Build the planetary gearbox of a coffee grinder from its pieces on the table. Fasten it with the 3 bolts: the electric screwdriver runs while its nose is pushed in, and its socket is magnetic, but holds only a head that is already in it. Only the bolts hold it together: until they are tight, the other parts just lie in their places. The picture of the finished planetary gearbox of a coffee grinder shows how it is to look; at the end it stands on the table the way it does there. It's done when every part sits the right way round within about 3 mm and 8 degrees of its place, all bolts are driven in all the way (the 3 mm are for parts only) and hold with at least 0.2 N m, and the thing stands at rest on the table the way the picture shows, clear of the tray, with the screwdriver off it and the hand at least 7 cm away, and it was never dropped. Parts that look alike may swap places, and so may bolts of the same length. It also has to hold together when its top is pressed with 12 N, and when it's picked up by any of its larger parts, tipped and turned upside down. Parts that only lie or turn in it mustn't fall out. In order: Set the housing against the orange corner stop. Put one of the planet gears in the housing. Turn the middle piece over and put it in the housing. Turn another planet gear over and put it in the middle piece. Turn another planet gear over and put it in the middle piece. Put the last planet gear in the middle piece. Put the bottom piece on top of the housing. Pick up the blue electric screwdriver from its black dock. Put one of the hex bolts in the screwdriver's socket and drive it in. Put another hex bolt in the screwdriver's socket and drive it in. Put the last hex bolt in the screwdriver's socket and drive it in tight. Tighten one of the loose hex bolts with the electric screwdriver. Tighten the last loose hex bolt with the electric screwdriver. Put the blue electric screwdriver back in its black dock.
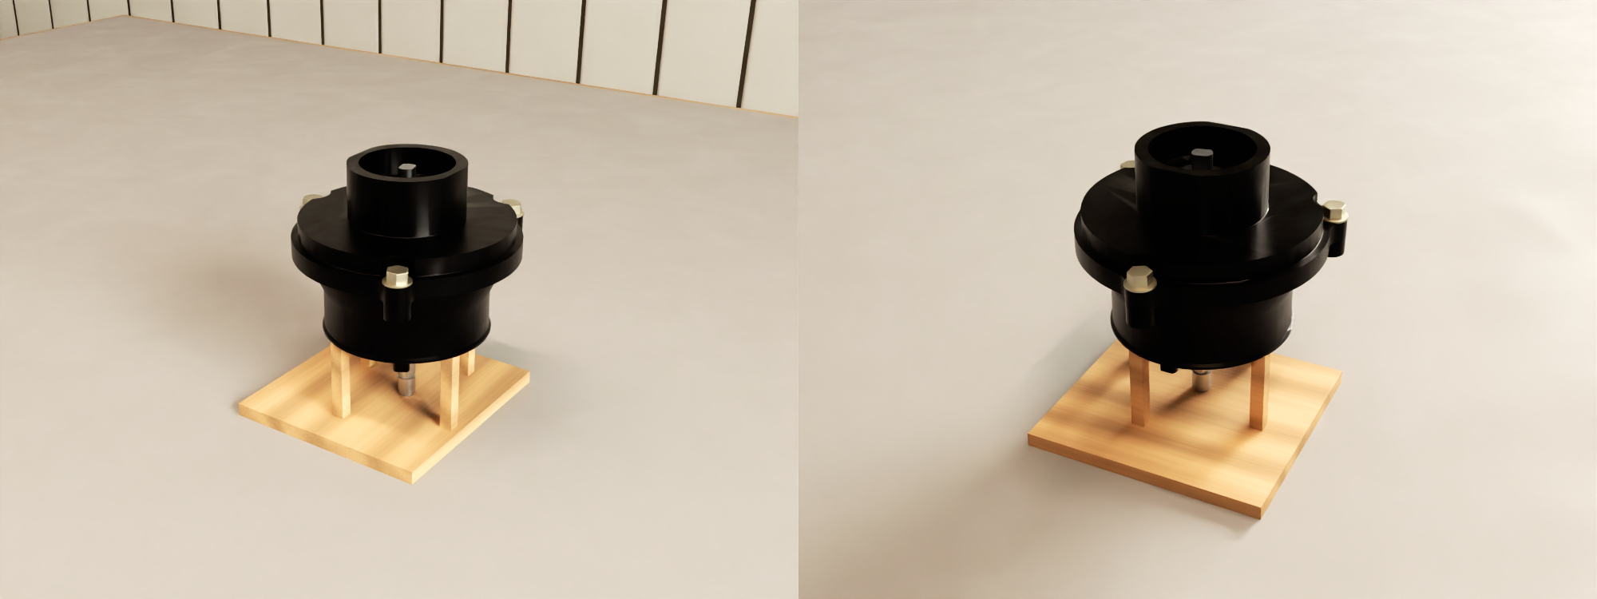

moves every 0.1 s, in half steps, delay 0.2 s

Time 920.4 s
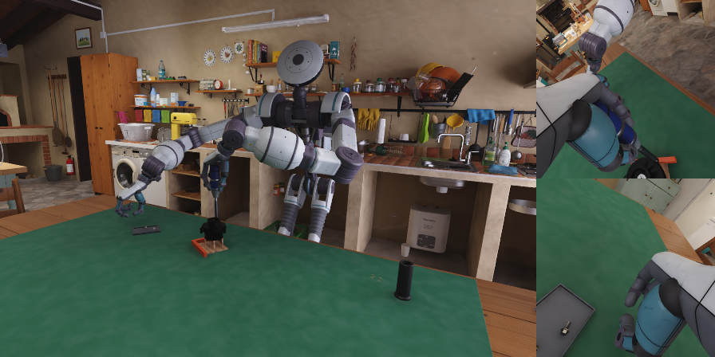C511 R343618584500600501415500448004t524540633i527576635m508554593e385538709 L447571547498600503580503441026t521466653i534420655m508419654e573546544

hold
hold
hold
hold
Li498514495
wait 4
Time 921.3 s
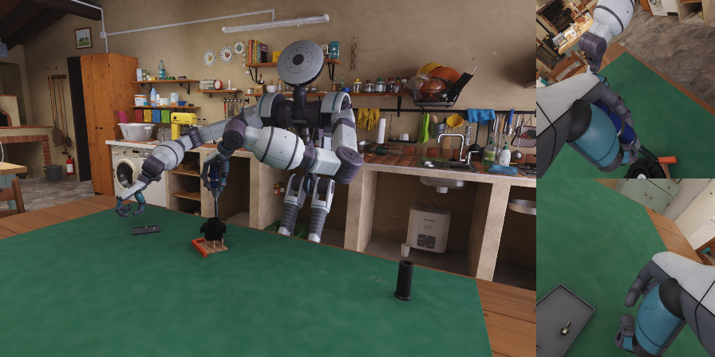C511 R343618584500600501415500448004t524540633i527576635m508554593e385538709 L447571547498600503580503441026t521466653i534420654m508419654e573546544

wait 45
Li497514496
hold
hold
hold
hold
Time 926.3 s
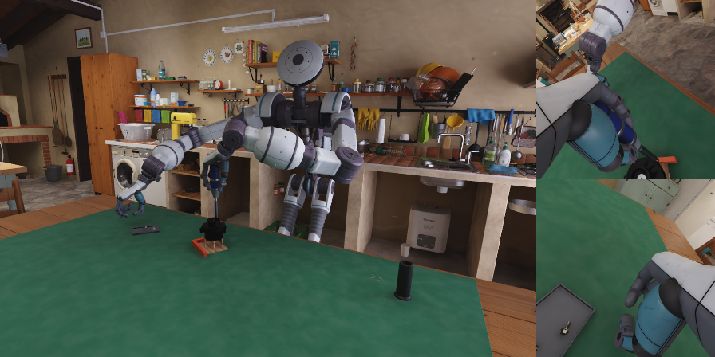C511 R343618584500600501415500448004t524540633i527576635m508554593e385538709 L447571547498600503580503441026t521466653i534420654m508419654e573546544

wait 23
Lt502473491
hold
hold
Li498514495
hold
hold
Lt502473492
hold
hold
hold
hold
hold
hold
